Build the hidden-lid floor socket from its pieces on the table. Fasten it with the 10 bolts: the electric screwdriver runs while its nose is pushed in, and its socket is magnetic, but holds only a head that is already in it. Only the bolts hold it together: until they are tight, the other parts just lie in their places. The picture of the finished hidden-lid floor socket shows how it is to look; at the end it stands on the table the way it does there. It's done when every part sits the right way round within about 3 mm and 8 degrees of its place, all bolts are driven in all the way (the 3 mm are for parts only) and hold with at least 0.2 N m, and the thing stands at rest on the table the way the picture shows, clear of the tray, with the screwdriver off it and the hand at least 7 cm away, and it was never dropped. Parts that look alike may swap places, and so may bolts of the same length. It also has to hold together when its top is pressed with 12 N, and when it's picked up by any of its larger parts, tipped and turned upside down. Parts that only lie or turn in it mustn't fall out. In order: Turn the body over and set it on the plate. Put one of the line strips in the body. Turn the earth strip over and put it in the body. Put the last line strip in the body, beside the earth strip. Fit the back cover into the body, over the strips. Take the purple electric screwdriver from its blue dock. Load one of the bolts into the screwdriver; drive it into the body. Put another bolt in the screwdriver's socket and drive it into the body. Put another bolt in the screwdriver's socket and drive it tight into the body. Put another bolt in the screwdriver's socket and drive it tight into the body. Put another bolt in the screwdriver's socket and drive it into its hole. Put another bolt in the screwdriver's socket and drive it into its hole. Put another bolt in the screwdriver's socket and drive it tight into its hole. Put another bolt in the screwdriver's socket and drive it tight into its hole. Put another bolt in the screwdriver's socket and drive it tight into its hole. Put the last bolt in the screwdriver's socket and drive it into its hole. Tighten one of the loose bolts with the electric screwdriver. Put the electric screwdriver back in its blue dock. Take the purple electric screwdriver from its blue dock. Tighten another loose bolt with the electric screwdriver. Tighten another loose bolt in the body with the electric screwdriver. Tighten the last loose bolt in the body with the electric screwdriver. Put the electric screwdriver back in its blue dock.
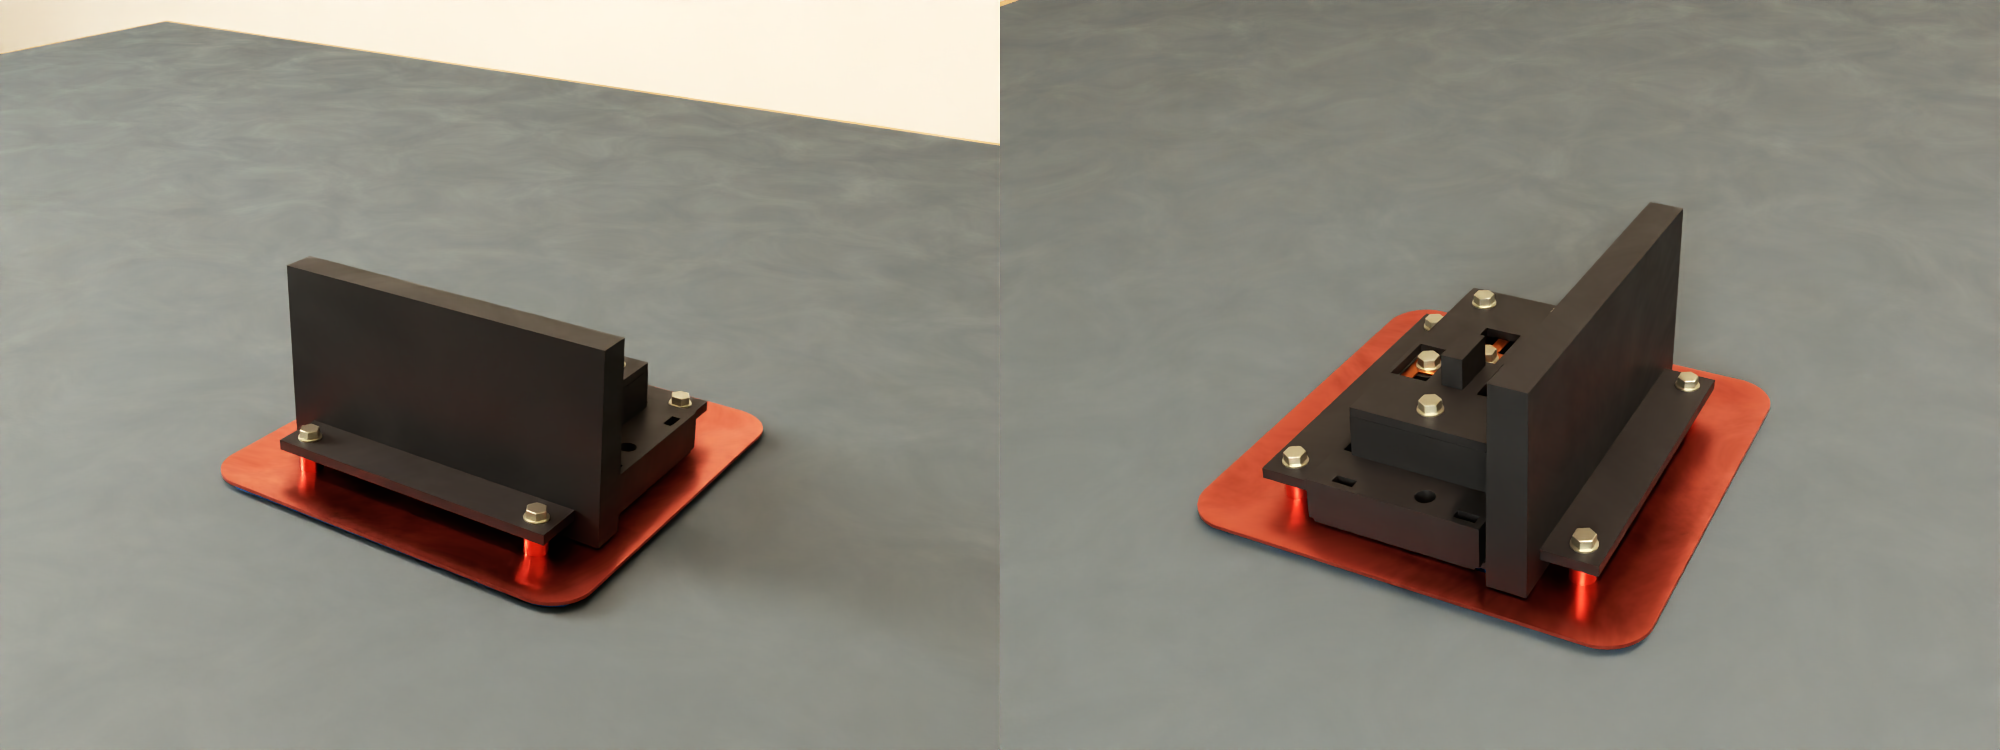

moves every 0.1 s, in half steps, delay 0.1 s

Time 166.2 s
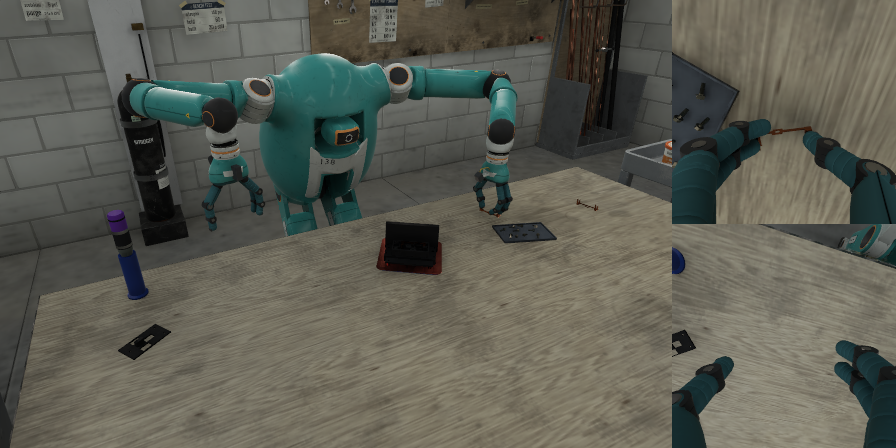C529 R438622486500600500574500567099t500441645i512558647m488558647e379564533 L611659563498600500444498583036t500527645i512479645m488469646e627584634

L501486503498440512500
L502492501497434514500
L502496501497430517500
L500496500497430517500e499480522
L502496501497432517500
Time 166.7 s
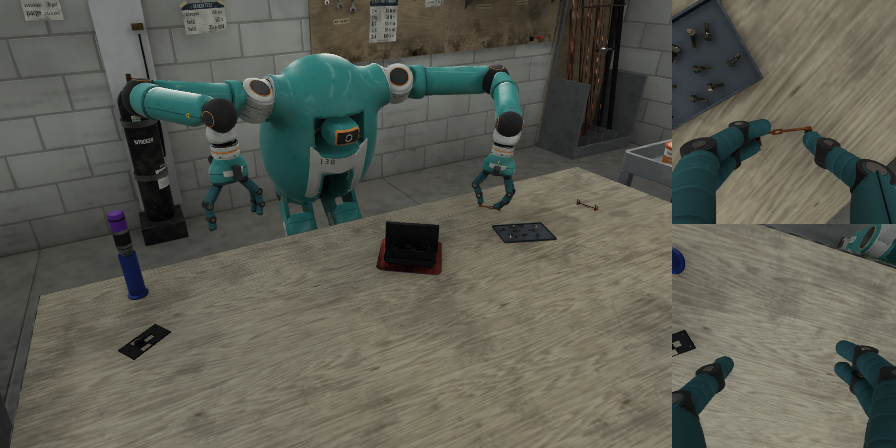C529 R438622486500600500574500567099t500441645i512558647m488558647e379564533 L611655563487599494409490540036t500527645i512479645m488469646e627580639

L501498503499434518500
L502502504503434520500
L503498502506434522500
L504500505507434525500
L502500504509434526500
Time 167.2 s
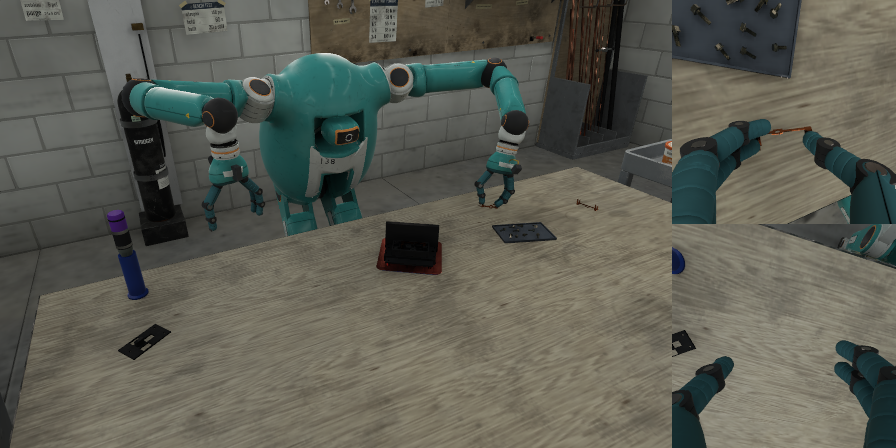C529 R438622486500600500574500567099t500441645i512558647m488558647e379564533 L611654563477596483406473478036t500527645i512479645m488469646e626576644

L504500505510434526500
L502500505509436528500
L502502505509436528500
L502500504514436528500
L502500504516436532500
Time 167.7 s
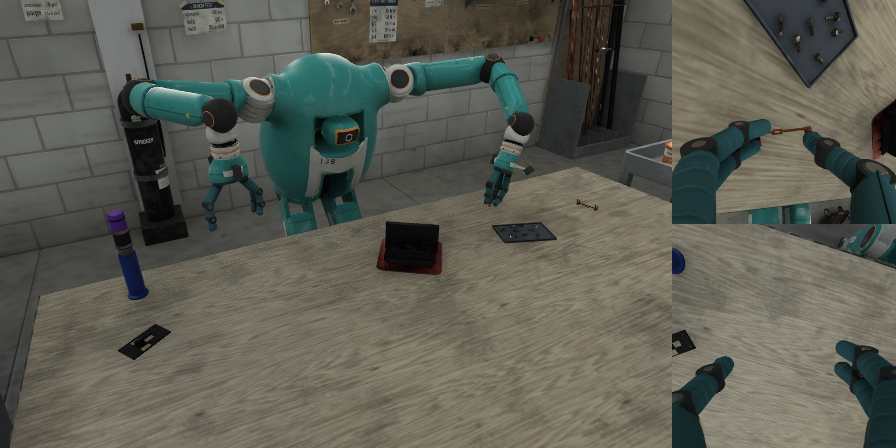C529 R438622486500600500574500567099t500441645i512558647m488558647e379564533 L612654564466590473447458426036t500527645i512479645m488469646e626573649

L503502506518440533500
L502502505518442533500
L502500505519442536500
L502500504521442537500
L502502505522442538500
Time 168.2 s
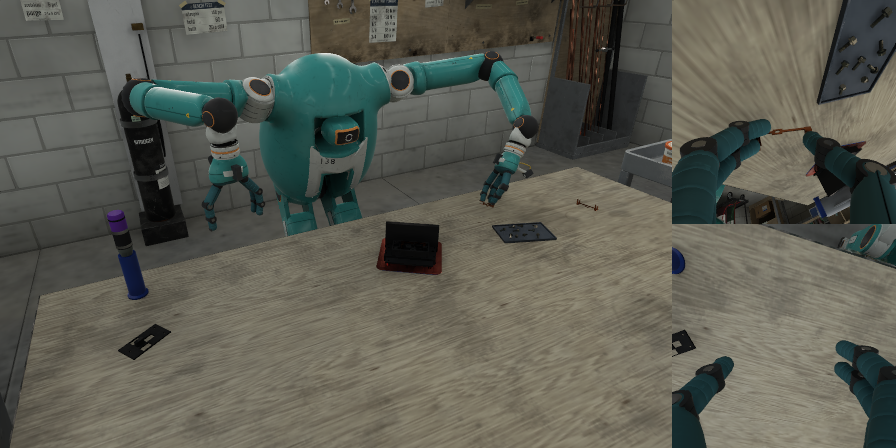C529 R438622486500600500574500567099t500441645i512558647m488558647e379564533 L612654565456582465511466407036t500527645i512479645m488469646e625572651

L502502505522444538500
L502502504524446539500
L502502504526448540500
L502502504526450543500e502502497
Re500502500 L502500504528452544500
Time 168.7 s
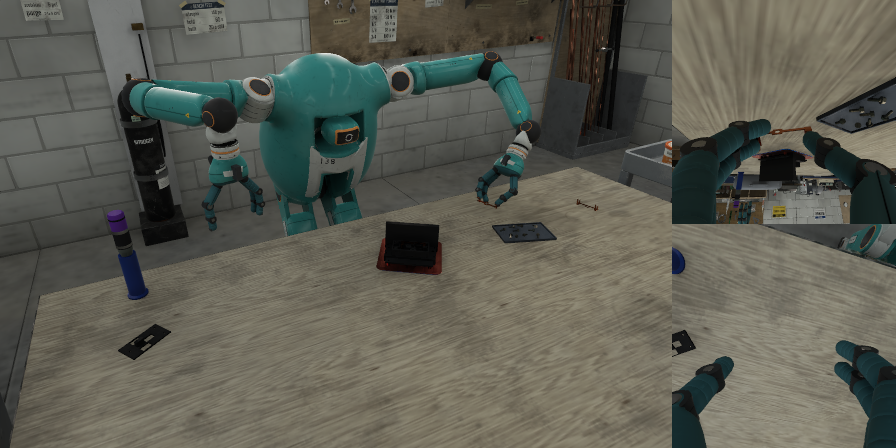C529 R438622486500600500574500567099t500441645i512558647m488558647e379563533 L612654566447572456568506427036t500527645i512479645m488469646e625572653

L503498502530454545500
L499504506529454546500
L504496505528454544500
L501506507532456546500
L501504503532458548500
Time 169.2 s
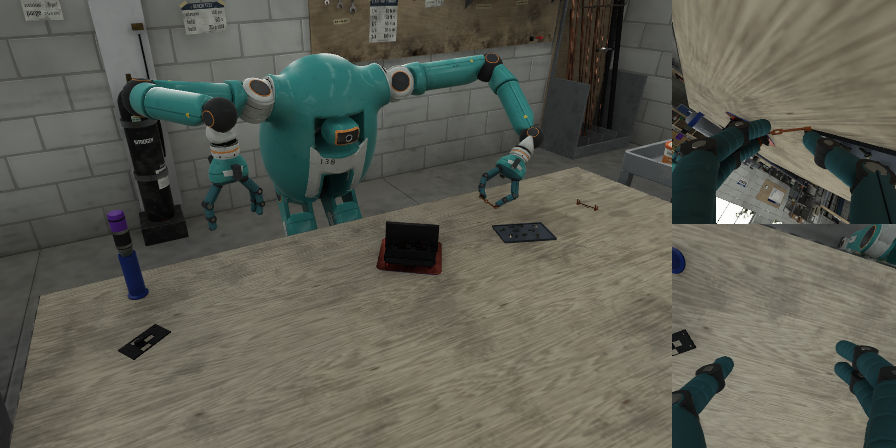C529 R438622486500600500574500567100t500441645i512558647m488558647e379564533 L613654567439560448579554471036t500527645i512479645m488469646e625574653

L501502503534460549500
L502502504535462552500
L502502505535464552500
L502502504535464552500
L502502504536466550500
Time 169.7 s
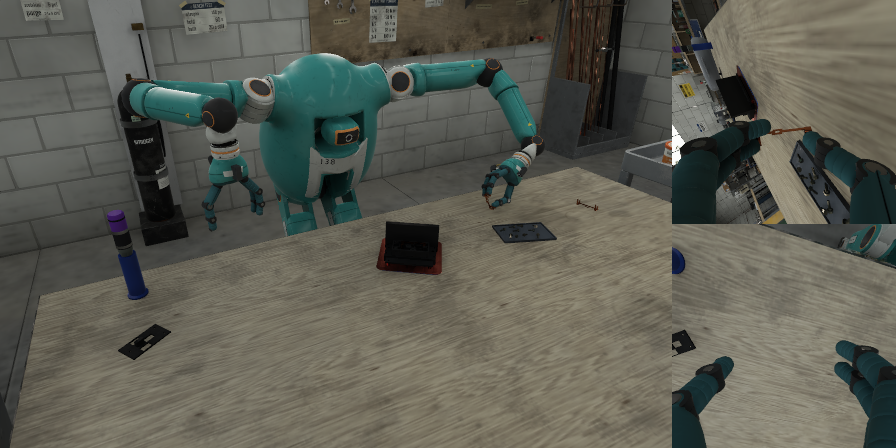C529 R438622486500600500574500567100t500441645i512558647m488558647e379564533 L613654568433547442545587519036t500527645i512479645m488469646e625579652

L501502503538470551500
L500504500538472554500
L498506499538476554500
L501506498540478555500
L501506498540480555500
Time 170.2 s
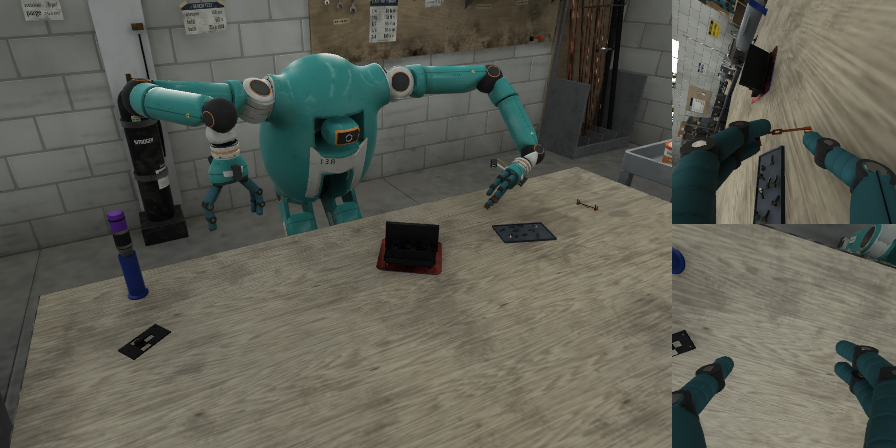C529 R438622486500600500574500567100t500441645i512558647m488558647e379564533 L614655568429535438495584553036t500527645i512479645m488469646e626583650

L501506498541482558500
L500506500541482558500
L499506502540482555500
L499510502533484546500
L498518503527488538500
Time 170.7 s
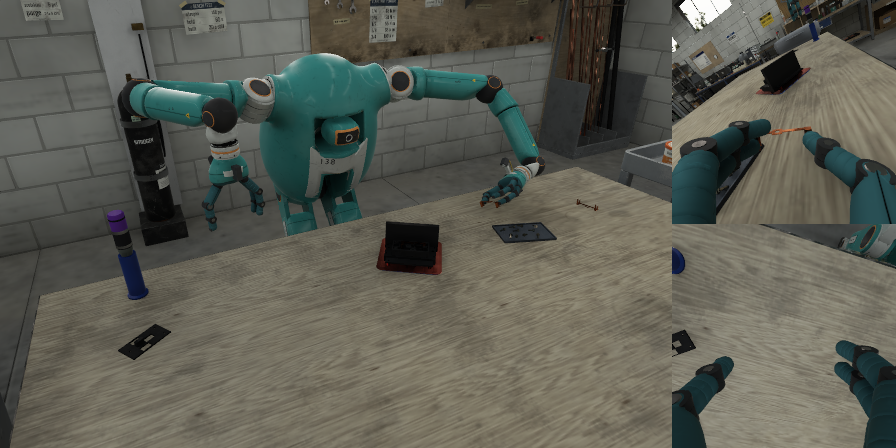C529 R438622486500600500574500567100t500441645i512558647m488558647e379564533 L614656568426519436447542574036t500527645i512479645m488469646e626591647

L499520502520492525500
L500518500511496513500e500512488
L500512500504498505500
L500506500
hold
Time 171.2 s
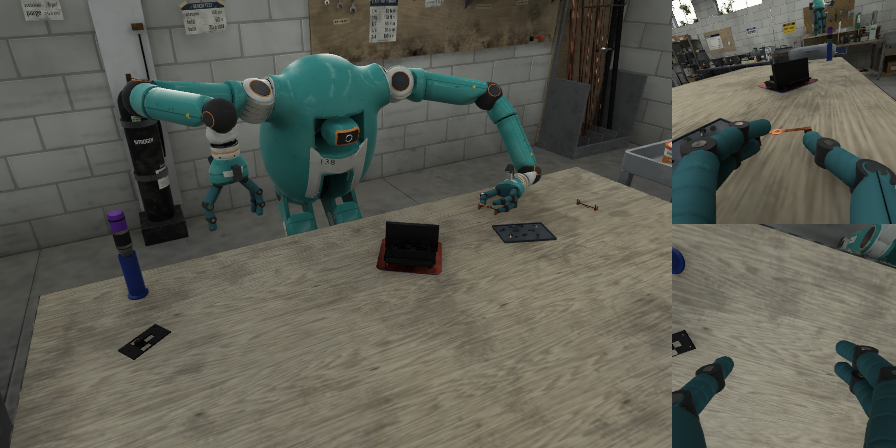C529 R438622486500600500574500567100t500441645i512558647m488558647e379564533 L613660568427514433436518574036t500527645i512479645m488469646e625595645

hold
hold
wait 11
L500504500
L500506500
L499508502
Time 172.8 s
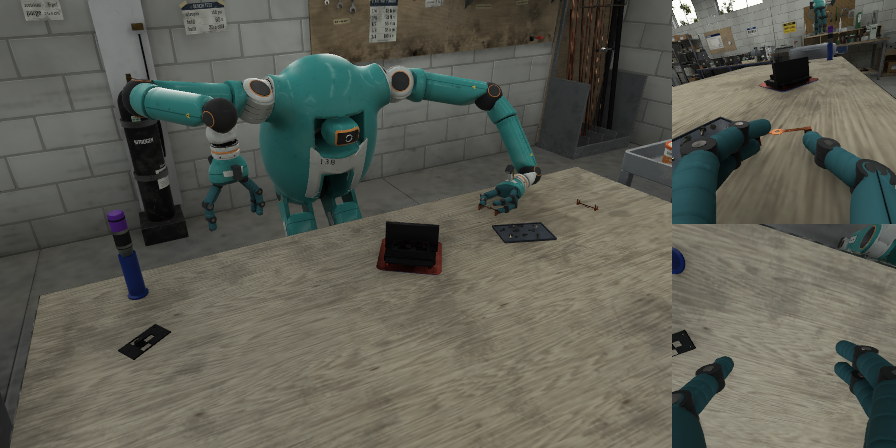C529 R438622486500600500574500567100t500441645i512558647m488558647e379564533 L614661568427514433436518574036t500527645i512479645m488469646e625596645

L501510503
L500510500
L500508500
L500508500
L500508500
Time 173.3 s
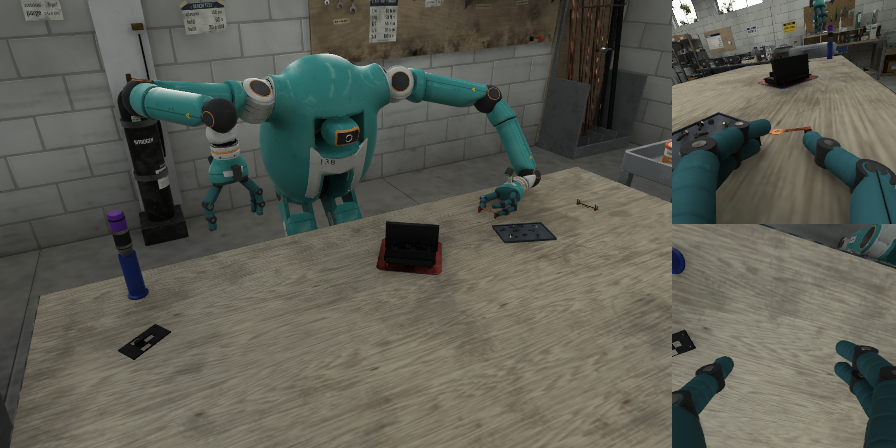C529 R438622486500600500574500567100t500441645i512558647m488558647e379564533 L614664569427514433436518574036t500527645i512479645m488469646e625598644

L500506500
L500500500
hold
hold
hold
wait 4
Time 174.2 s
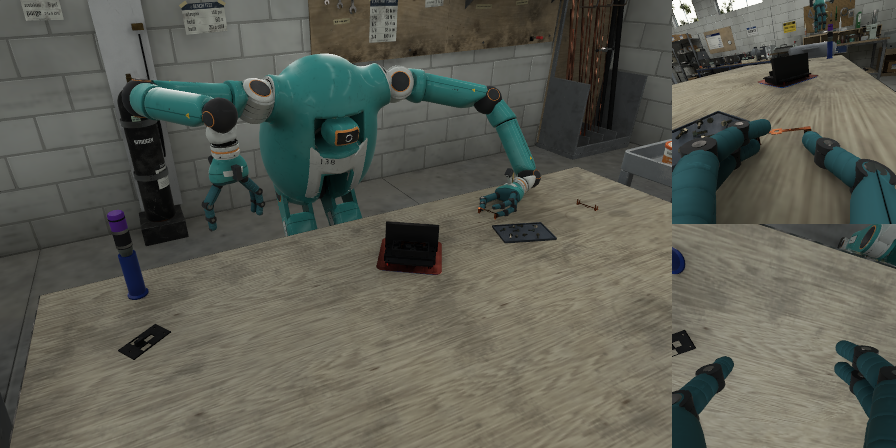C529 R438622486500600500574500567100t500441645i512558647m488558647e379564533 L614664569427514433436518574035t500527645i512479645m488469646e625598644

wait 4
Lt500496499i500499500m500506499
Lt500502500i500493501m500501499
Lt500511501i500484502m500494500
Lt500515501i500481502m500490500
Lt500514501i500485501m500489501
Lt500508500m500494500
Lt500503500
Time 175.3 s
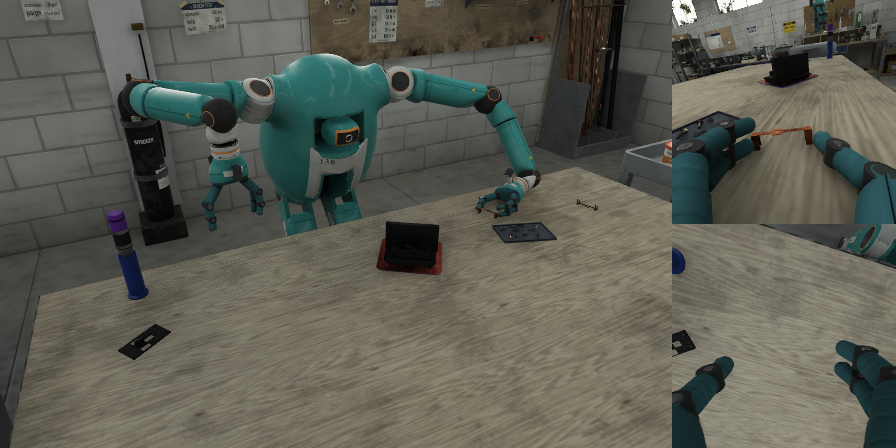C529 R438622486500600500574500567100t500441645i512558647m488558647e379564533 L614664569427514433436518574060t500539646i512462647m488461647e625598644

hold
L500498500
L500492500
L500482500
L501470498
L501464498498500499500t500498500i500501500m500501500
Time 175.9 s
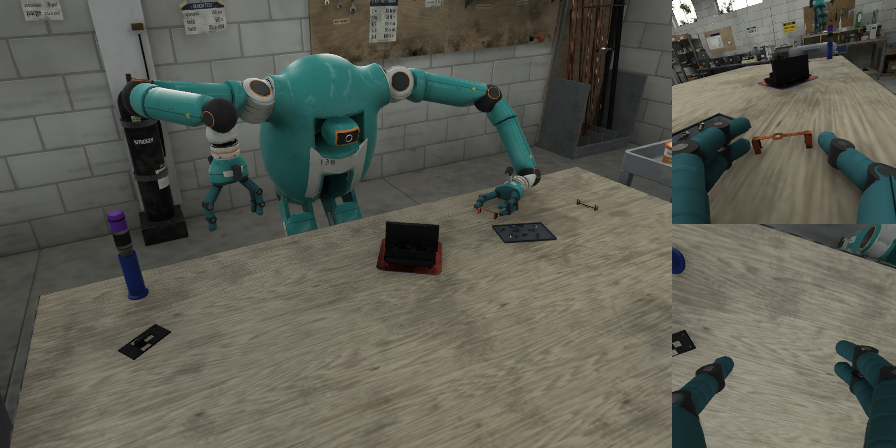C529 R438622486500600500574500567100t500441645i512558647m488558647e379564533 L614662569427514433435518574066t500542646i512459647m488459646e625597645

L501462498493502492500t500491499i500506499m500506500
L500466500486506480500t500485498i500511499m500511499
L498472499478512469500t500478496i500517498m500517498
L499482497471516458500i500515498m500515498
L499488497465516448500t500506502i500498501m500498501
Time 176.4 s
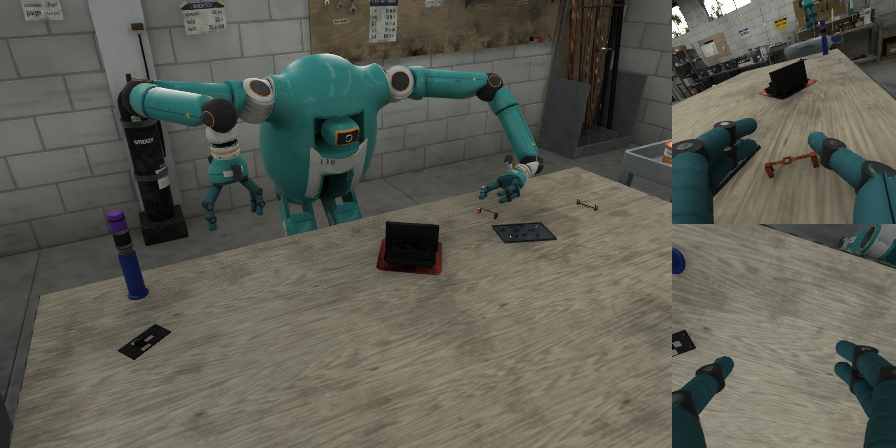C529 R438622486500600500574500567100t500441645i512558647m488558647e379564533 L614652568426519436445539574036t500525643i512471646m488471645e626587648

L498490499461518443500t500512503i500494502m500494502
L500490500461520443500t500512503
L500492500461520443500i500497500
L500492500461522443500m500499500
L500490500463526444500
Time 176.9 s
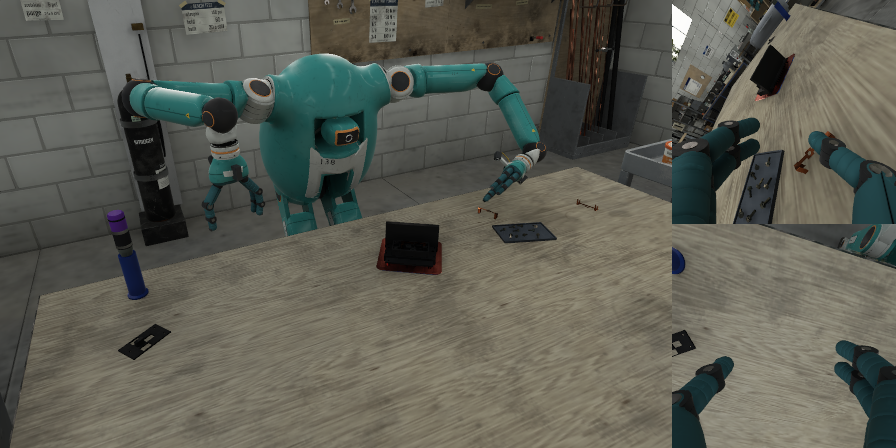C529 R438622486500600500574500567100t500441645i512558647m488558647e379564533 L613650568429534439486579560048t500533646i512468647m488468647e626580651

L499490502463532447500
L497492501463534447500
L499492497463534447500
L499490497465536448500
L499490497468536447500
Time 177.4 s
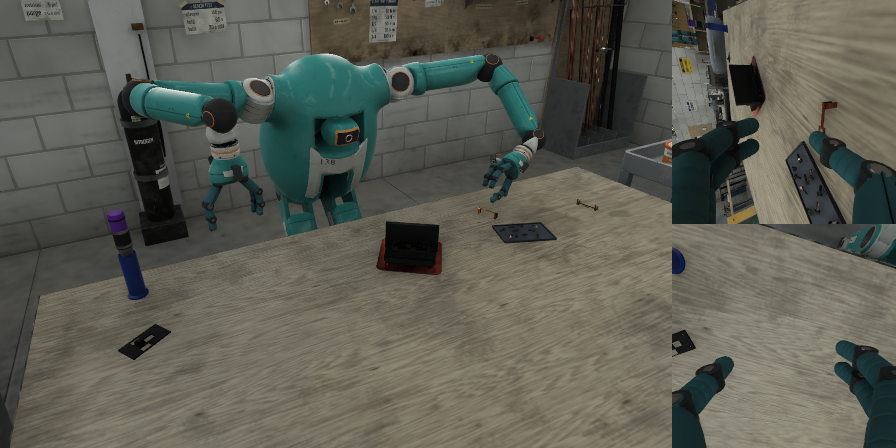C529 R438622486500600500574500567100t500441645i512558647m488558647e379564533 L613648568434549444544587524048t500533646i512468646m488468647e625573653

L498490499467538449500
L500492500468540452500
L500492500469544453500
L498490499471548454500
L498490499473548455500
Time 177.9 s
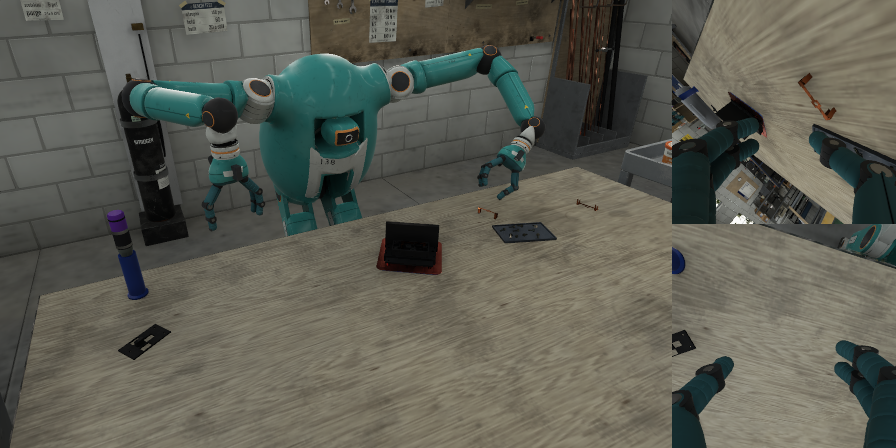C529 R438622486500600500574500567100t500441645i512558647m488558647e379564533 L613646568441564450580556476048t500533646i512468646m488468647e624567654

L498492499474548456500
L498492499473550455500
L498492499474550456500
L498492499476550457500
L499494497478554458500
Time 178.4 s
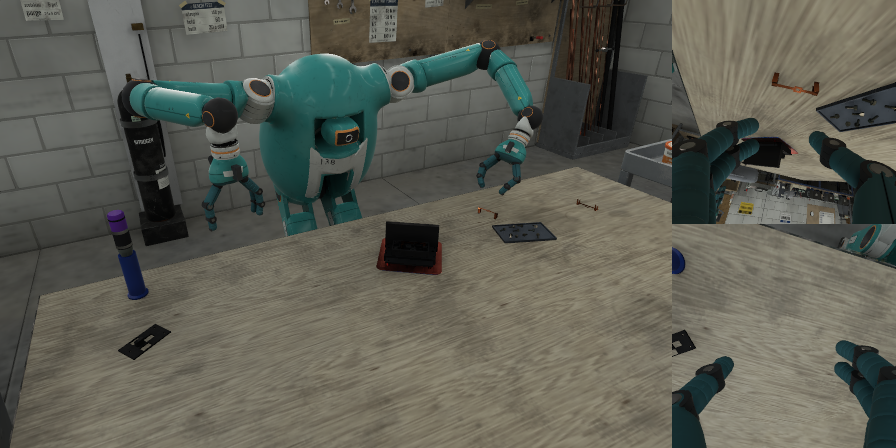C529 R438622486500600500574500567100t500441645i512558647m488558647e379564533 L613644568451577459568504427048t500533646i512468646m488468647e623563655

L498494496480556459500
L497498494482558462500
L497502494484560463500
L496504495485560466500
L497504498486562467500
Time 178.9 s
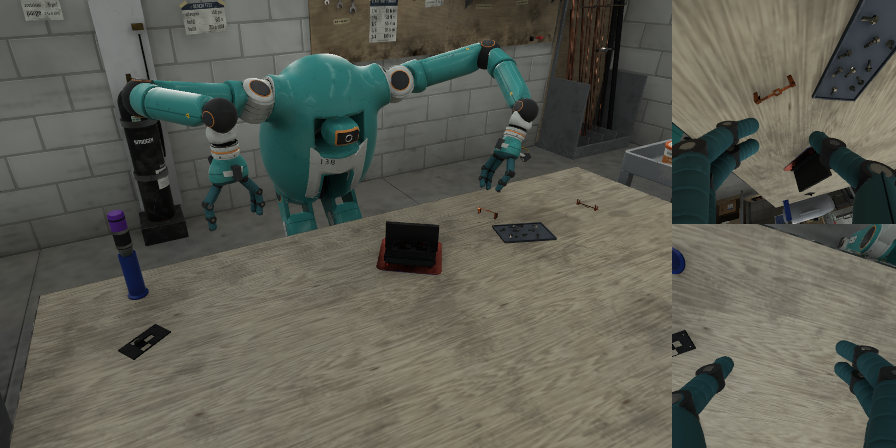C529 R438622486500600500574500567100t500441645i512558647m488558647e379564533 L612644567462587468515472405048t500533646i512468646m488468647e623564653

L498506499488564468500
L501506498490564469500e504510484
L499506497492566473500
L498506499496566475500
L498506499496566475500
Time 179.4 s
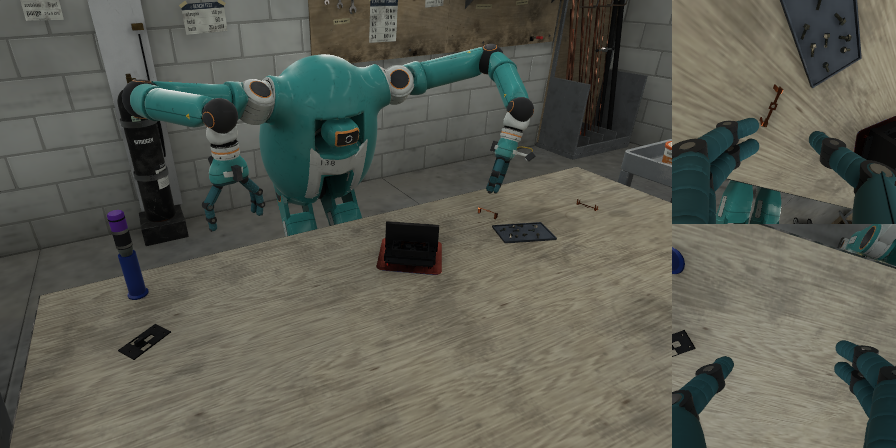C529 R438623486500600500574500567100t500441645i512558647m488558647e379565533 L612645567472593479454467417048t500533646i512468646m488468647e624567650

L497506498495566476500
L497506498497568477500
L499506497498568476500
L498506496500570479500
L499504497503570483500
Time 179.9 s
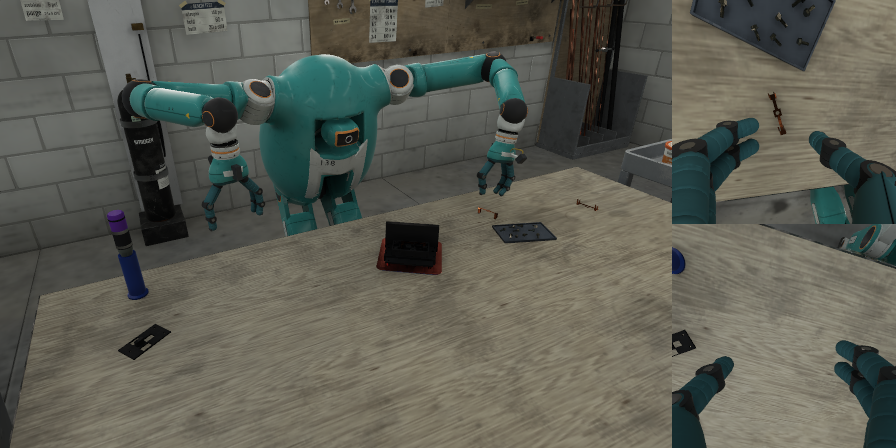C529 R438622486500600500574500567100t500441645i512558647m488558647e379564533 L612647567484598490408481464048t500533646i512468646m488468647e626572645

L499506497506568485500e504514472
L498506499508570486500
L498504499510572487500
L498502499510568487500
L498506499509562489500
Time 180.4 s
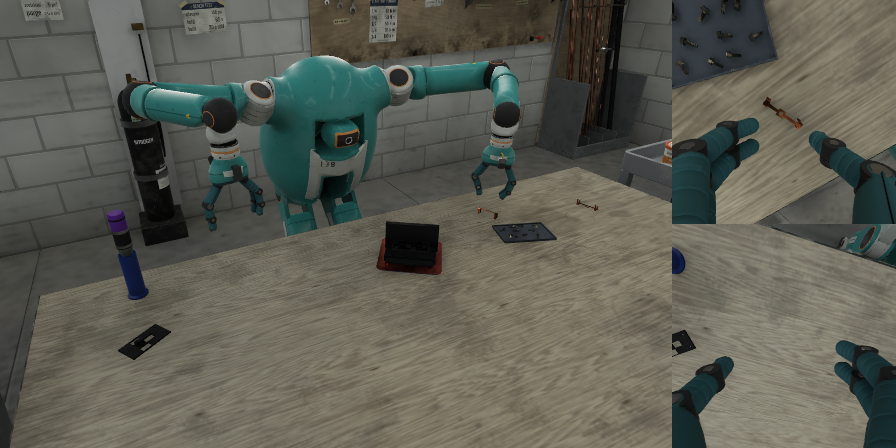C529 R438622486500600500574500567100t500441645i512558647m488558647e379565533 L612648566496600502405495530048t500533646i512468646m488468647e627577638

L498506499508552491500
L498508499504538493500
L500506500502522497500
L500506500501510498500
hold
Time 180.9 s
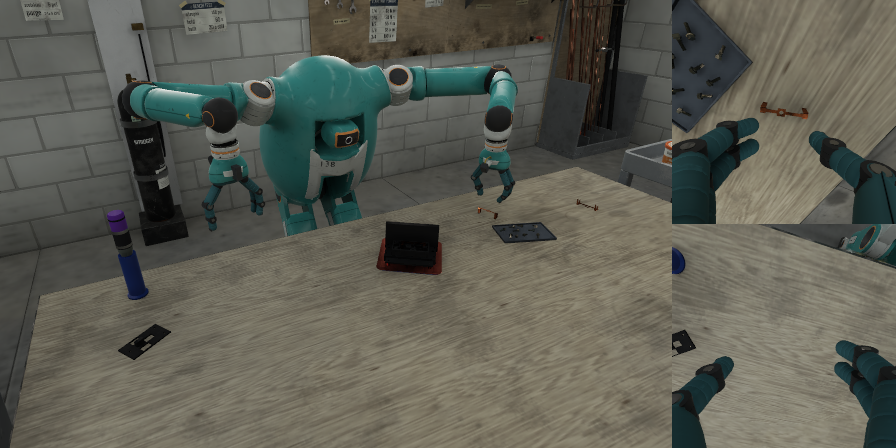C529 R438622486500600500574500567100t500441645i512558647m488558647e379565533 L612650566506600507426500567048t500533646i512468646m488468647e627580634

L500502500
hold
hold
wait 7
L500506500
L502514501
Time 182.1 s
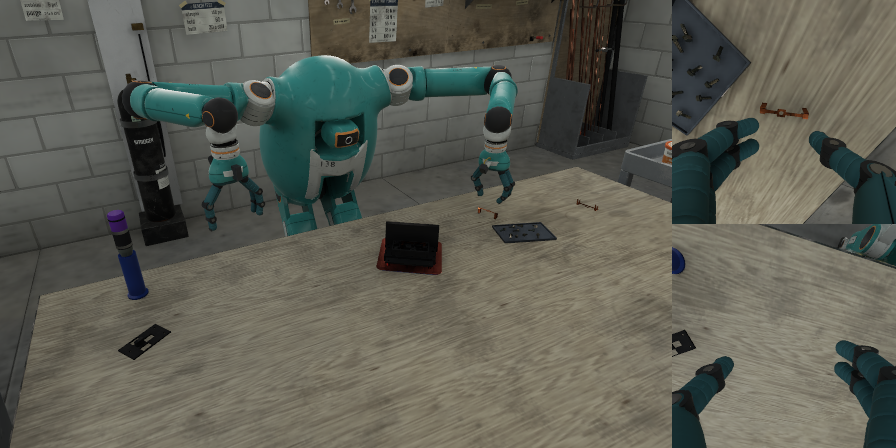C529 R438622486500600500574500567100t500441645i512558647m488558647e379565533 L612651566506600507426500568048t500533646i512468646m488468647e627581633

L504526500
L505534498
L503534499
L501526498
L500518500
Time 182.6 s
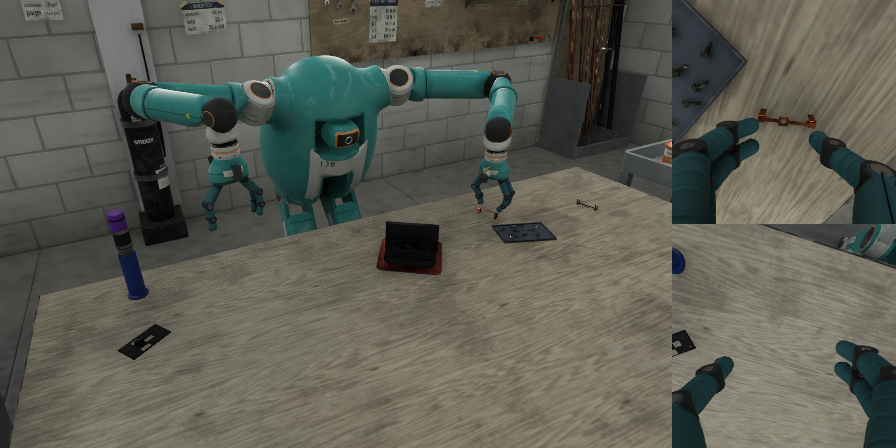C529 R438622486500600500574500567100t500441645i512558647m488558647e379565533 L613658566506600507426500568048t500533646i512468646m488468647e627584633

L499514502
L499510502
L497506501
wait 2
Lt500495500m500505500
hold
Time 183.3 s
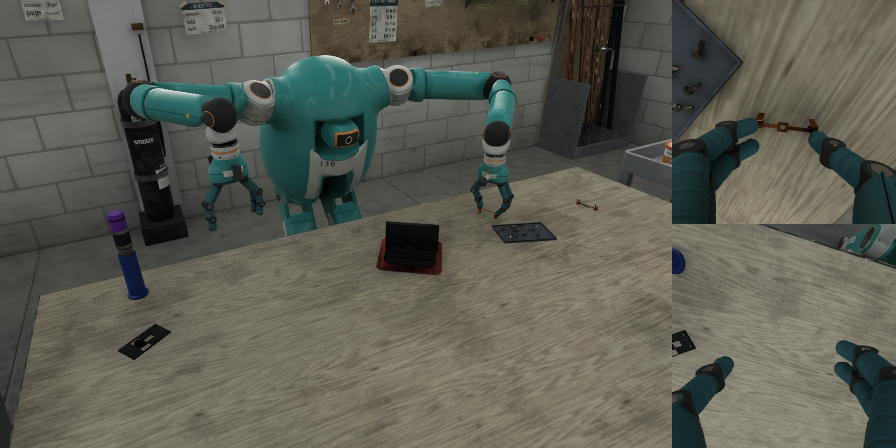C529 R438622486500600500574500567100t500441645i512558647m488558647e379565533 L613660566506600507426500568048t500533645i512467646m488468647e627585632

Lm500505500
Lt500499499i500502500m500501499
Lt500497499i500505500m500501499
hold
Lt500495500i500506500m500503500
hold
Lt500494499i500506499
